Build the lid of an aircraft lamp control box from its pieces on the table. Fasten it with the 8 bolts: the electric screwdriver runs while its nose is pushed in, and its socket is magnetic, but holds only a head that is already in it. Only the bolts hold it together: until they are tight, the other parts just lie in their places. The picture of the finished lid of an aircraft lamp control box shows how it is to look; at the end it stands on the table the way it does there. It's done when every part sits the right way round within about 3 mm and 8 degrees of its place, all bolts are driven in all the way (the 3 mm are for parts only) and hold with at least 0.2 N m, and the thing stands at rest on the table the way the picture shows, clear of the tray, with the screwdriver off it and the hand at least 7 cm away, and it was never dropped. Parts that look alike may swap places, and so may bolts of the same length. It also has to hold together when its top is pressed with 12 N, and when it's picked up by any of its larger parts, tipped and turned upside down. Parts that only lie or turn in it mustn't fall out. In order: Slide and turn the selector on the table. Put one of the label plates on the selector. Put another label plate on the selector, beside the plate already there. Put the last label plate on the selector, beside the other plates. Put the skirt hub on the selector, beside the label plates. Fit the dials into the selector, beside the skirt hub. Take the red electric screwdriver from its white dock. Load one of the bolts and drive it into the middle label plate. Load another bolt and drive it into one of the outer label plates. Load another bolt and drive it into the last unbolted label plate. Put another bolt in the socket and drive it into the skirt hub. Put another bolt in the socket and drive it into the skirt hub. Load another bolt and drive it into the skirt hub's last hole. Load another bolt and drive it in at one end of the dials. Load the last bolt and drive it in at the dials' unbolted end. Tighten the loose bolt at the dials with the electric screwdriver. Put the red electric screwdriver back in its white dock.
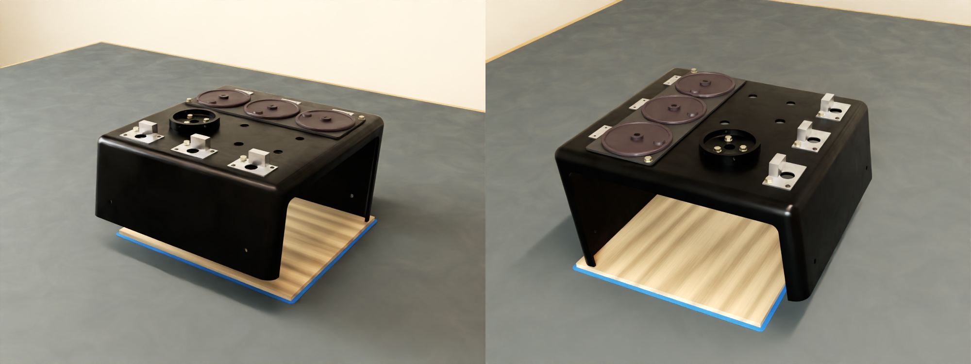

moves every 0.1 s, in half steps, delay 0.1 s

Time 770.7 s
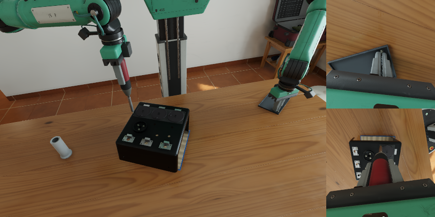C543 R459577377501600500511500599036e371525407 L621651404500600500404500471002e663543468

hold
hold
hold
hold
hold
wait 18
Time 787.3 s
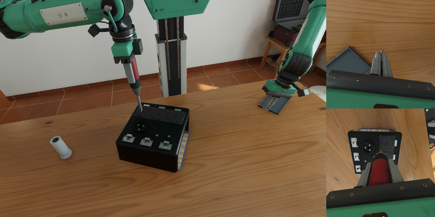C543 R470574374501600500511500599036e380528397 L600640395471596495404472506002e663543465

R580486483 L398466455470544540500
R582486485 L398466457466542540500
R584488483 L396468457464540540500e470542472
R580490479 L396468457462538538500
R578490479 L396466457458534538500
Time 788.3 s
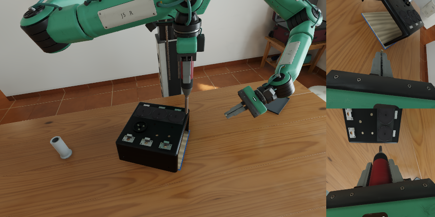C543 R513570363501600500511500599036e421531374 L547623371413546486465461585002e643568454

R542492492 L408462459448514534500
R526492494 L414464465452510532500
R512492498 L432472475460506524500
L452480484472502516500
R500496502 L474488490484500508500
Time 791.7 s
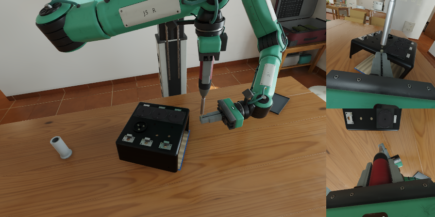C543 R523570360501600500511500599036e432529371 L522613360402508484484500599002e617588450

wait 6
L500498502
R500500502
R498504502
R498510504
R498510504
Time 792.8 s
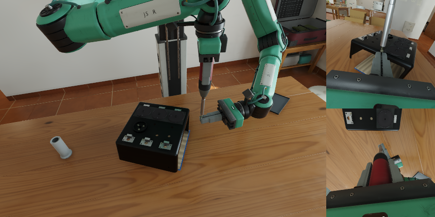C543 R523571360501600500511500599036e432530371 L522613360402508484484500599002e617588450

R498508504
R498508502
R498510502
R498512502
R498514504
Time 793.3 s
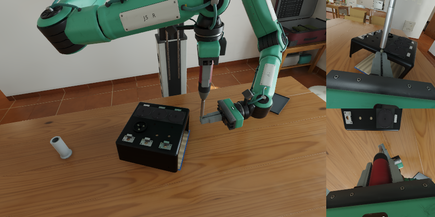C543 R523573360501600500511500599036e431531372 L522614360402509484484500599002e617588450

R498514504
R498514506
R498514506
R496510504
R496512504
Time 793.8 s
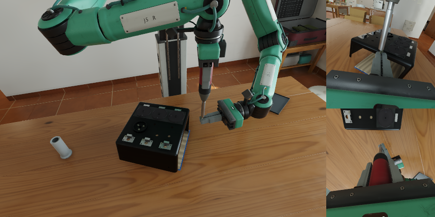C543 R524574360502600499511501599036e431532372 L522614360402509484484500599002e617588450

hold
hold
hold
R496508504
R496504504
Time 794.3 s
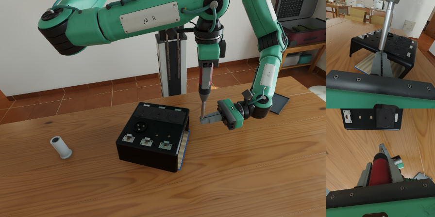C543 R524574360502600499511501599036e431532372 L522614360402509484484500599002e617588450

R496504504
hold
hold
hold
hold
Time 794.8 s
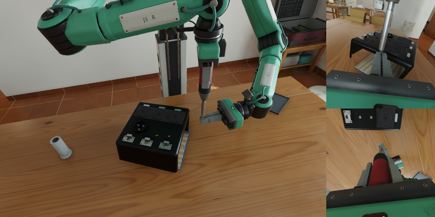C543 R524574360502600499511501599036e431532372 L522614360402509484484500599002e617588450

hold
hold
hold
hold
hold
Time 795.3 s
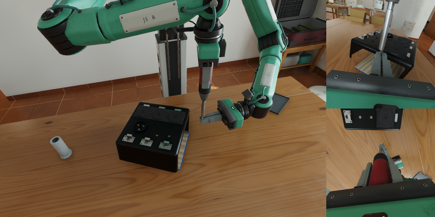C543 R524574360502600499511501599036e431532372 L522614360402508484484500599002e617588450

hold
hold
hold
hold
hold
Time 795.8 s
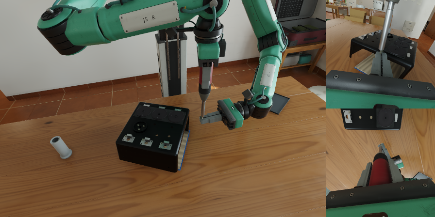C543 R524574360502600499511501599036e431532372 L522614360402508484484500599002e617588450

hold
hold
hold
hold
hold
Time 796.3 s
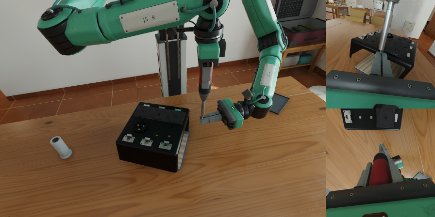C543 R524574360502600499511501599036e431532372 L522614360402508484484500599002e617588450

hold
R496506506
hold
R494508506
R494510506
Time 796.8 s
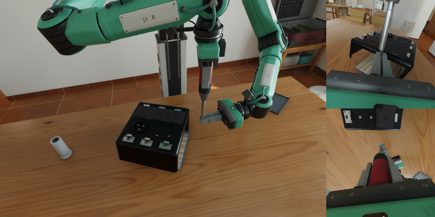C543 R524574360502600499511501599036e431532372 L522614360402508484484500599002e617588450

R494512504
R496512504
hold
hold
hold
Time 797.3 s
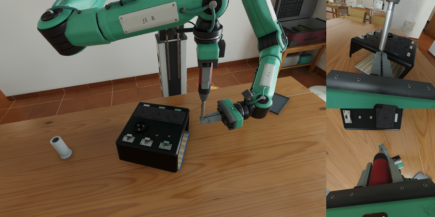C543 R523574360503600499510501599036e431532372 L522614360402509484484500599002e617588450

hold
R494512504
R494510504
R496504504
R496502504
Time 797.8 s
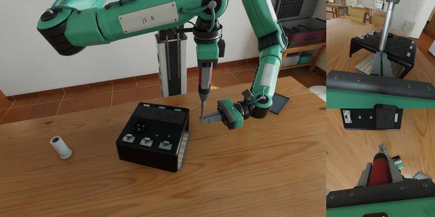C543 R523574360503600499510501599036e430532372 L522614360402509484484500599002e617588450

hold
hold
hold
hold
hold
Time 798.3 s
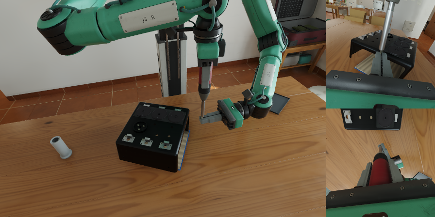C543 R523574360503600499511501599036e430532372 L522614360402508484484500599002e617588450

hold
hold
hold
hold
hold
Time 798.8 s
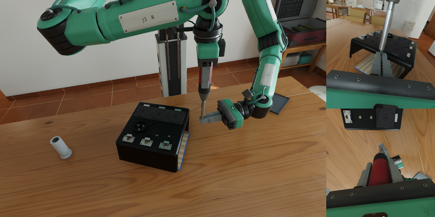C543 R523574360503600499511501599036e430532372 L522614360402508484484500599002e617588450

hold
hold
hold
hold
hold
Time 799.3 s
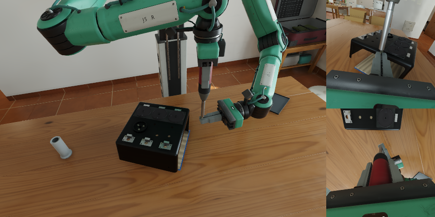C543 R523574360503600499511501599036e430532372 L522614360402508484484500599002e617588450

hold
hold
hold
hold
R496502504
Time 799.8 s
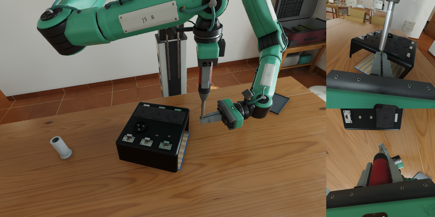C543 R523574360503600499511501599036e430532372 L522614360402508484484500599002e617588450

R496498504
R496492504
R498488504
R498484502
R500484500
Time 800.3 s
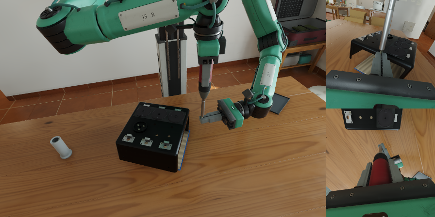C543 R523572360502600499511501599036e431531372 L522613359402508484484500599002e616588450

R500484500
hold
hold
hold
hold
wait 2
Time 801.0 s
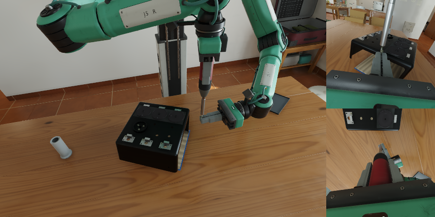C543 R523570359501600500511500599036e432530371 L522613359402508484484500599002e617588450

hold
hold
hold
hold
hold
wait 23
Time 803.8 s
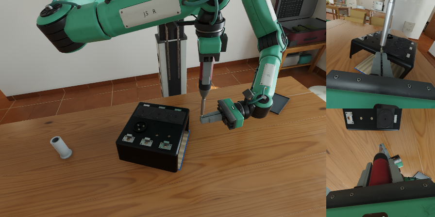C543 R523570359501600500511500599036e432530371 L522613360402508484484500599002e617588450

hold
hold
hold
hold
hold
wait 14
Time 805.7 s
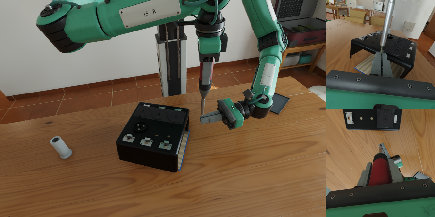C543 R523570359501600500511500599036e432530371 L522613360402508484484500599002e617588450

hold
hold
hold
hold
hold
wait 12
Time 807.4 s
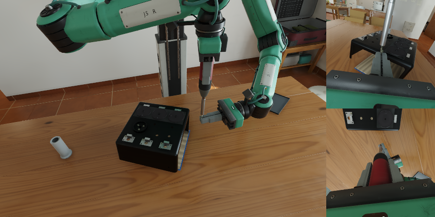C543 R523570359501600500511500599036e432530371 L522613360402508484484500599002e617588450

hold
hold
hold
hold
hold
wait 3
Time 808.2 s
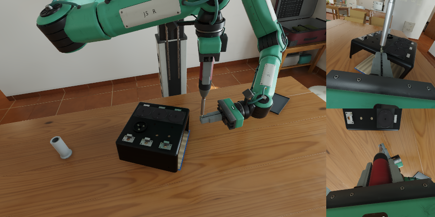C543 R523570359501600500511500599036e432530371 L522613360402508484484500599002e617588450

hold
hold
hold
hold
hold
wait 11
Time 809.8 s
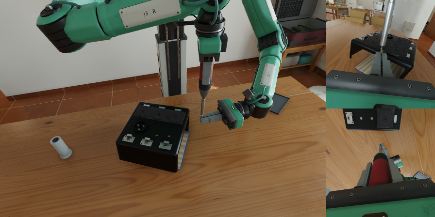C543 R523570359501600500511500599036e432530371 L522613360402508484484500599002e617588450

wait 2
R500494502
R500488502
R496482504
R472480510
R444484517
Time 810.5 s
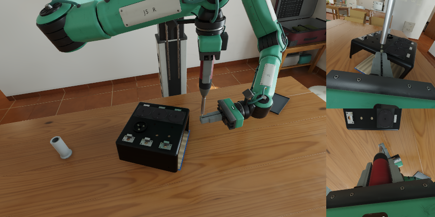C543 R523569360501600500511500599036e432529371 L522613360402508484484500599002e617588450

R416492525
R402500529e406498529
R394504529
R394504529
R396506527
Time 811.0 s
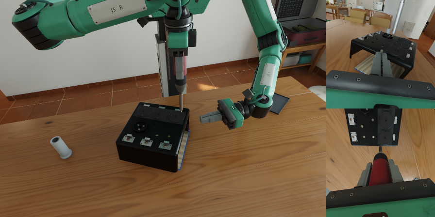C543 R503568365501600499511501599036e411528377 L522613360402508484484500599002e616587450

R396508525
R396510529
R396506533
R398504535
R406504531
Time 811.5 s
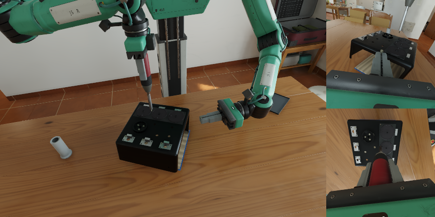C543 R476571372501600500511500599036e385527393 L522613359402508484484500599002e616587450

R430514523
R458522514
R482522506
R496514502
hold
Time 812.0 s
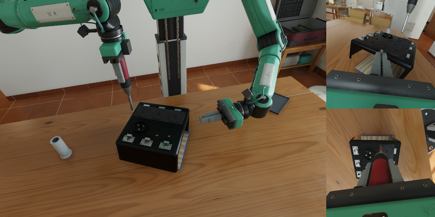C543 R459575377501600500510500599036e371525407 L522613360402508484484500599002e616587450

R502498504
hold
hold
hold
hold
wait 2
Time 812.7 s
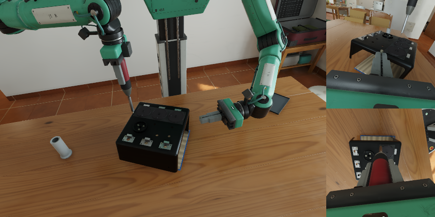C543 R459577377501600500511500599036e371526407 L522613359402508484484500599002e616587450

hold
hold
hold
hold
hold
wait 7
